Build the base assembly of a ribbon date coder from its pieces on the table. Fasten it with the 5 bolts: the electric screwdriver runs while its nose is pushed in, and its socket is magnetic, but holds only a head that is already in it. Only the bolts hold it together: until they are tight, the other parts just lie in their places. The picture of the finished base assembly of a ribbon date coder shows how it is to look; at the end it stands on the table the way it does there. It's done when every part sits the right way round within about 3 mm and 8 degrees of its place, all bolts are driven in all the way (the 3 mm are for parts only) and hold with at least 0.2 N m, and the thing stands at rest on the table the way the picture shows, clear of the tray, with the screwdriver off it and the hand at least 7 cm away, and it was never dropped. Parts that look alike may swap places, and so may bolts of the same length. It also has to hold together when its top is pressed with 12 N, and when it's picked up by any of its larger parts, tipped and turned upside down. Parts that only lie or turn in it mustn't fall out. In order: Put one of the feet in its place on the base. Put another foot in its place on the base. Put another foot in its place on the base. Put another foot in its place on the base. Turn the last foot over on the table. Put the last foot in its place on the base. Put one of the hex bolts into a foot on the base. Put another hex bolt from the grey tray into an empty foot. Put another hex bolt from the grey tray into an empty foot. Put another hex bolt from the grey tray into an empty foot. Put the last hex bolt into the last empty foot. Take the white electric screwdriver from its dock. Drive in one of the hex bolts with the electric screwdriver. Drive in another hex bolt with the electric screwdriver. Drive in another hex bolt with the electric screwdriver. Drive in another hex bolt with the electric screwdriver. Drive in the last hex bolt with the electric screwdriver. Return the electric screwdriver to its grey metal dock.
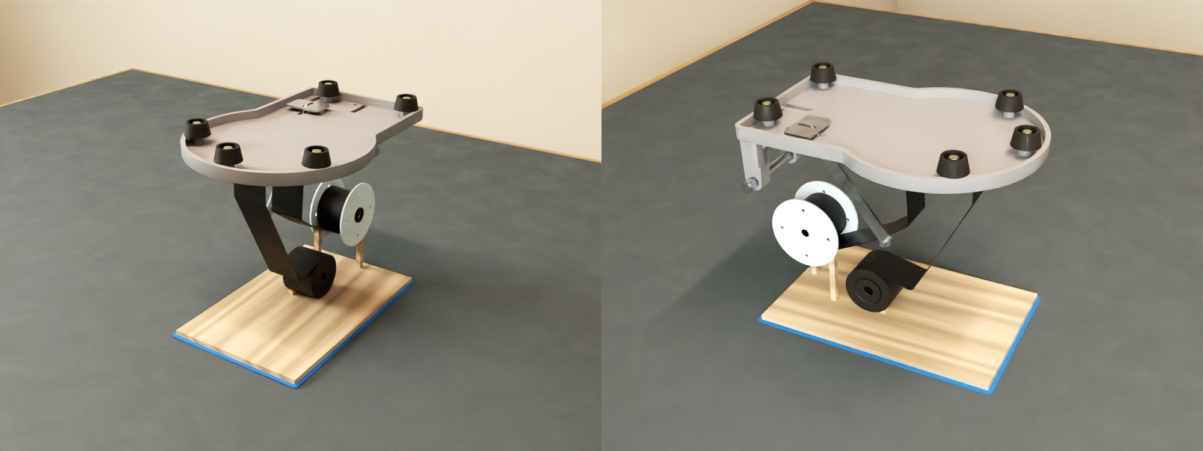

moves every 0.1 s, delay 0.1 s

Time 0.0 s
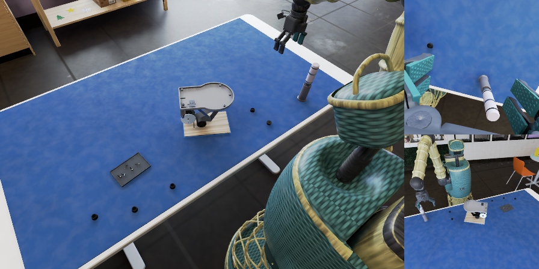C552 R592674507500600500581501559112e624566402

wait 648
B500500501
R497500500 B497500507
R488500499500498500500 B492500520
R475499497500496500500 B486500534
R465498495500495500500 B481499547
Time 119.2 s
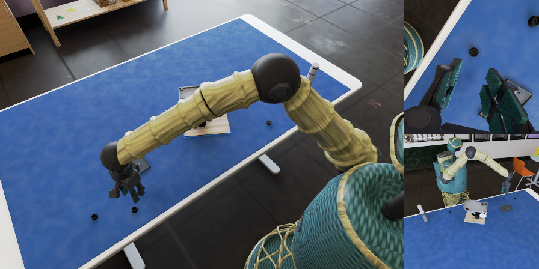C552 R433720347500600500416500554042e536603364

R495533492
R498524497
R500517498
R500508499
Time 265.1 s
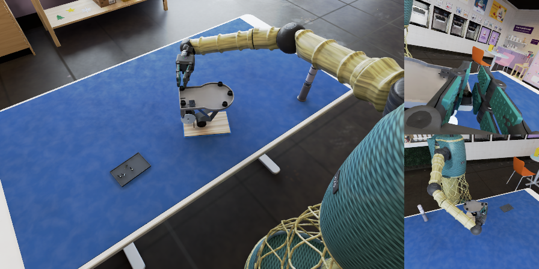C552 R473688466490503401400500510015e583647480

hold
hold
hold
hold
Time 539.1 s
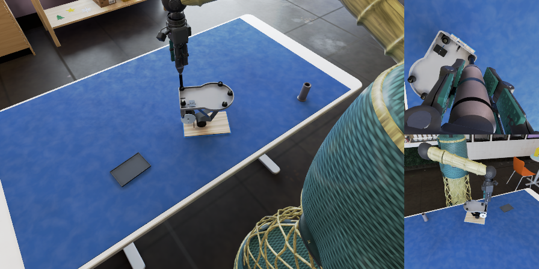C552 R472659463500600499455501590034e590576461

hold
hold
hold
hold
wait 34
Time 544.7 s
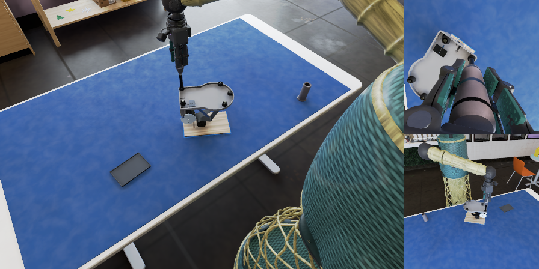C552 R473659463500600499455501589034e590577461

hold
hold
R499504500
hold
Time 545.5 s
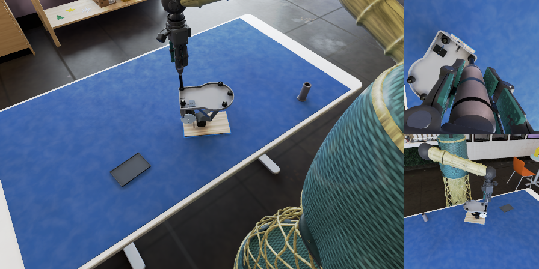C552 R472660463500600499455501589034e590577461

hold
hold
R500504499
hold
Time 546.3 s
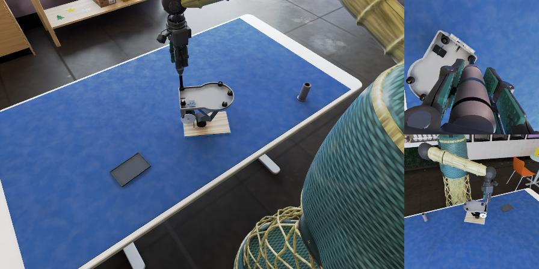C552 R473660462500600500455500590034e590577461

Re500506503
hold
R500504500
R500503500
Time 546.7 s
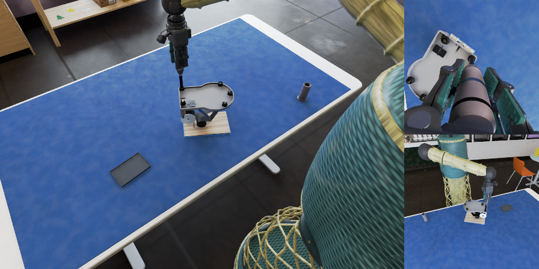C552 R472661462500600500455500589034e590578462

hold
hold
hold
hold
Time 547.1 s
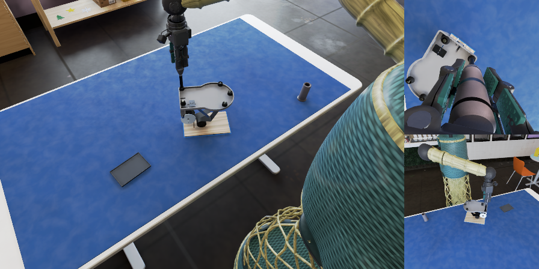C552 R473661462500600500455500589034e590578462

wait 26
R500497500
R500487499
R501478492
R502469481
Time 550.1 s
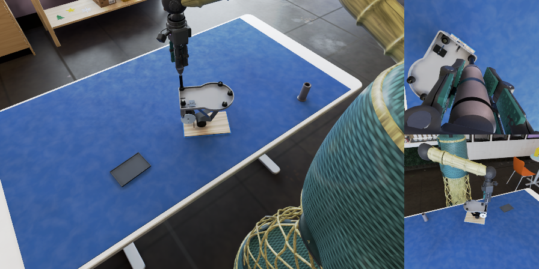C552 R472659462500600499455500589034e591577461

R504474468e504482495
R506485458
R506499460
R504506469e498497497
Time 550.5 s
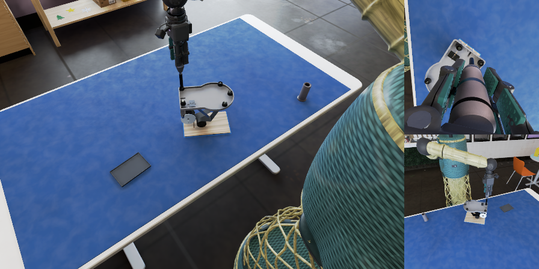C552 R474649450500600500455500589034e592568459

R502509481
R501509491
R500506497
R500504498
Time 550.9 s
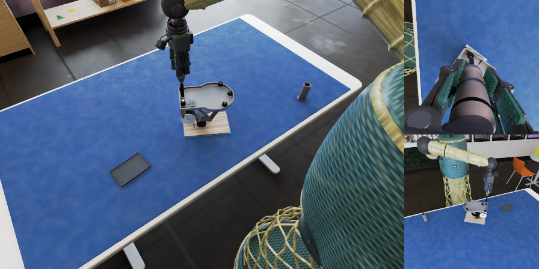C552 R475653441500600500455500590034e591568458

R500502499
R500502500
R500501500
R500501500
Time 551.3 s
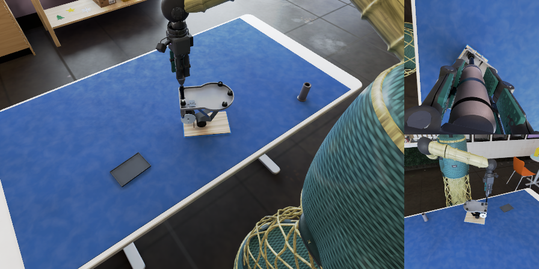C552 R475655440500600499455501590034e591569458

hold
R500499499
hold
hold
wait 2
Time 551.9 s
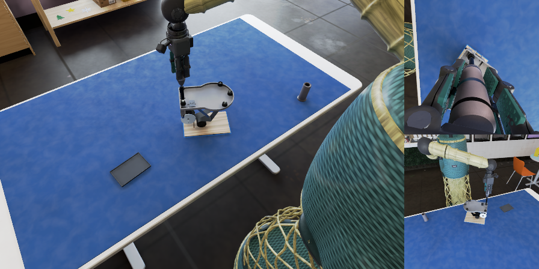C552 R475655440500600499455501590034e591569458

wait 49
R500500494
R500502487
R500505485
R501508488
R501509494e498506502
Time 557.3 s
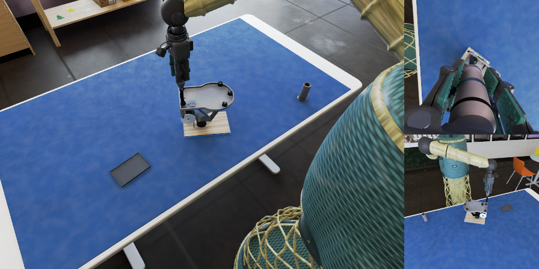C552 R475657436500600499455500589034e590568457

R500509499
R499505502
R499502503
hold
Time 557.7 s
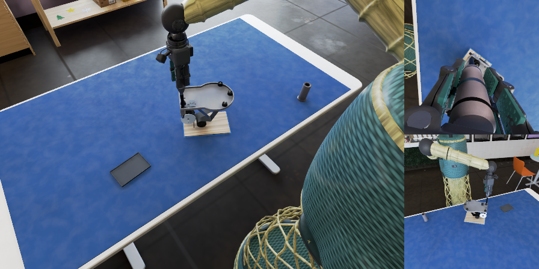C552 R475661435500600499455501589034e589571458

R500499502
hold
hold
hold
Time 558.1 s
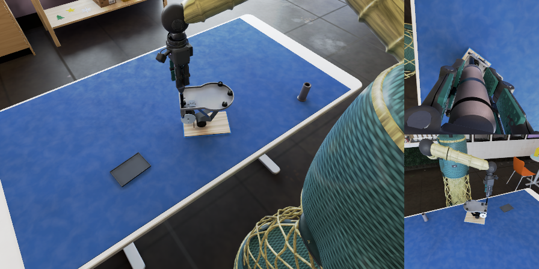C552 R475661436500600499455501590034e589571458

hold
hold
hold
hold
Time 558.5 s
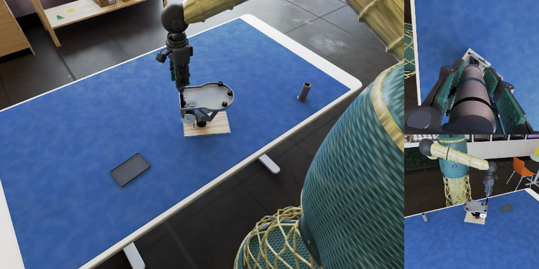C552 R475661436500600499455501590034e589571458

hold
hold
hold
hold
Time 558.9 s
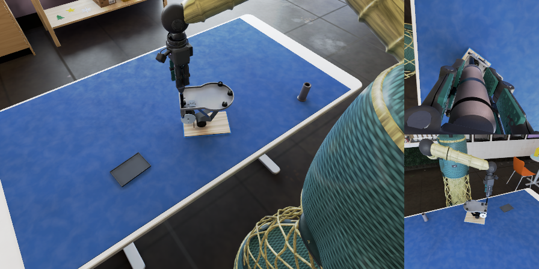C552 R475661436500600499455501590034e589571458

hold
hold
hold
hold
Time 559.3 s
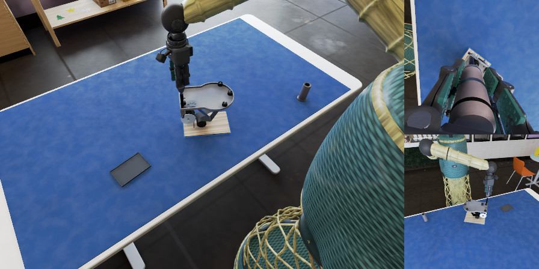C552 R475661436500600499455501590034e589571458

hold
hold
hold
hold
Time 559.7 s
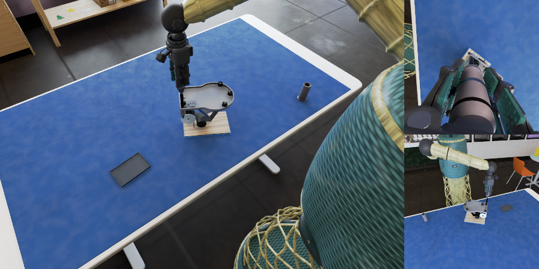C552 R475661436500600499455501590034e589571458

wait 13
R501494499
R501488498
R501486501
R501489506
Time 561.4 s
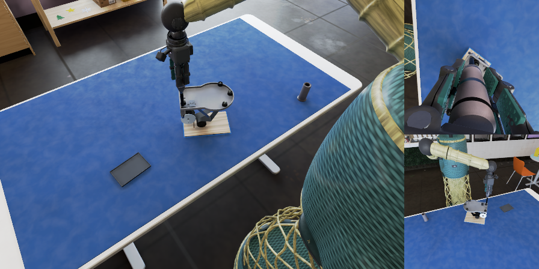C552 R475659436500600499455501590034e589570458

R500493509
R500496508
R501497505
R501497503
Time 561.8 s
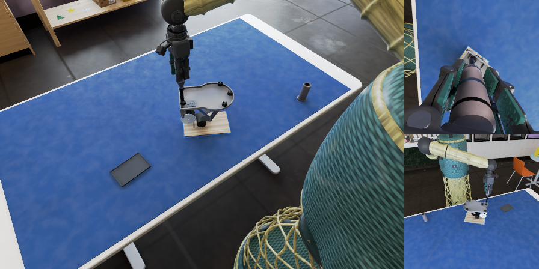C552 R475656439500600499455501590034e590568458

R500497502
hold
hold
R500499500
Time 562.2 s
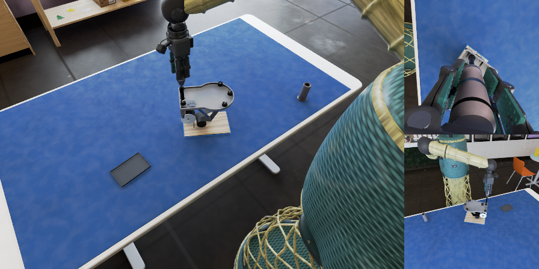C552 R475656440500600499455501590034e591568458

Re501504502
hold
hold
hold
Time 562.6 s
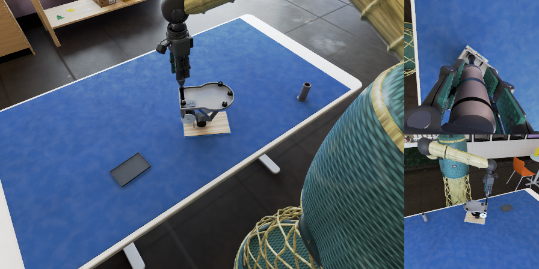C552 R475656440500600499455501589034e591569458

hold
hold
hold
hold
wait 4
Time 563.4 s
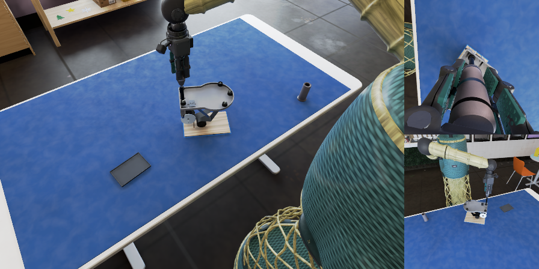C552 R475656440500600499455501590034e591569458

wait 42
R500500500
R501502500
R501503501
R501502501
R501501501
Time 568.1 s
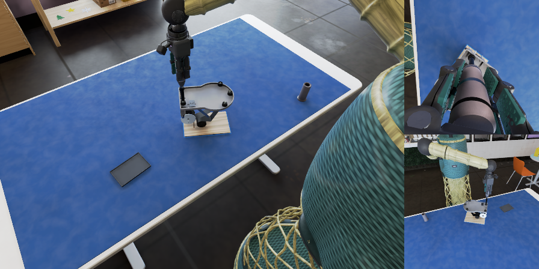C552 R475657441500600499455501590034e591570459

R501501500
R500501500
R500501499
hold
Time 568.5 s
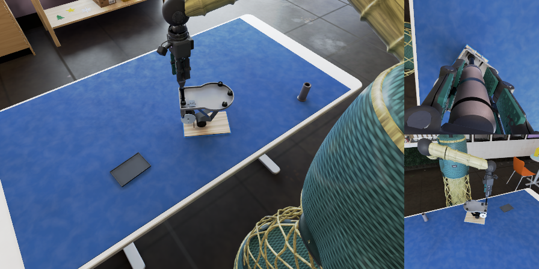C552 R475658441500600499455501590034e591570459

R500500499
hold
hold
hold
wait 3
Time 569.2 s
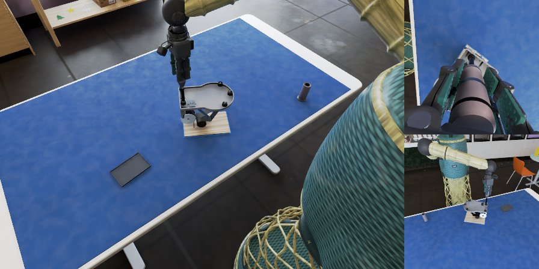C552 R475658441500600500455500590034e591570459

hold
hold
hold
hold
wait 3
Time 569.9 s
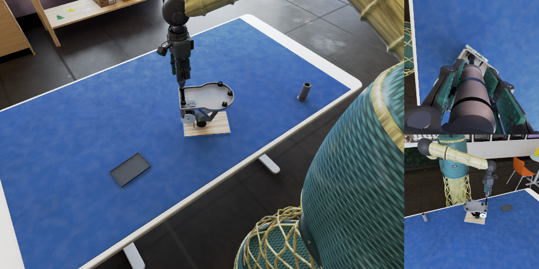C552 R475658441500600500455500590034e591570459

hold
hold
hold
hold
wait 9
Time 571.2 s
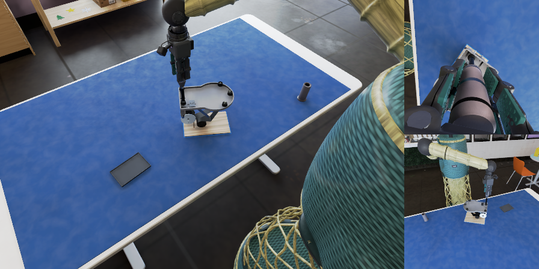C552 R475658441500600500455500590034e591570459

hold
hold
hold
hold
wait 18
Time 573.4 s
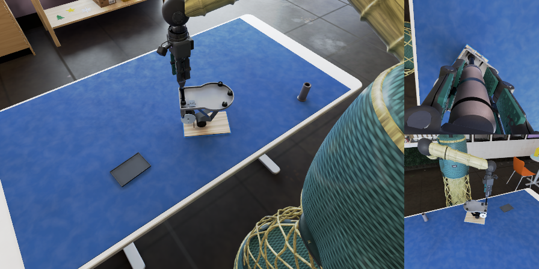C552 R475658441500600500455500590034e591570459

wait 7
R499500499
R499500498
hold
R499501498
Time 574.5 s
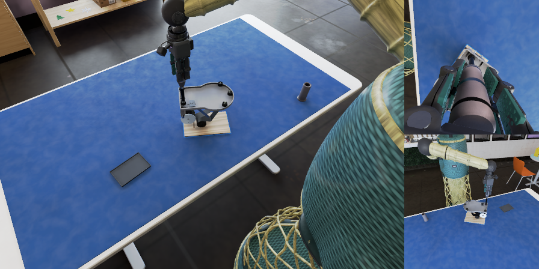C552 R475658440500600500455500590034e590570458

hold
hold
hold
R500502499
R500503499
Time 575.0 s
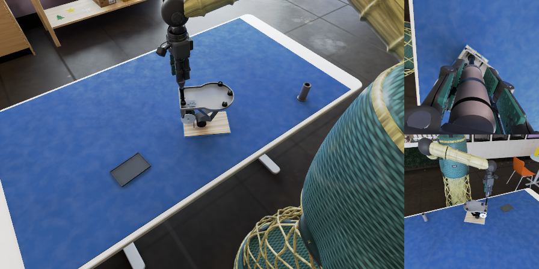C552 R475658440500600500455500589034e590570458

hold
R500503500
hold
R500503500
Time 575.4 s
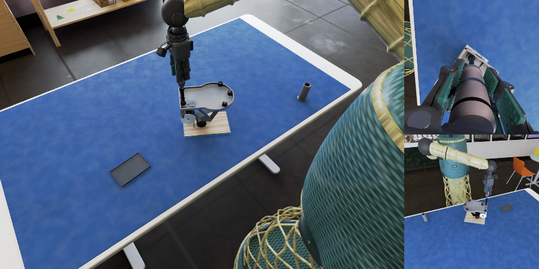C552 R475658440501600500455500589034e590570458

hold
R500502500
hold
hold
hold
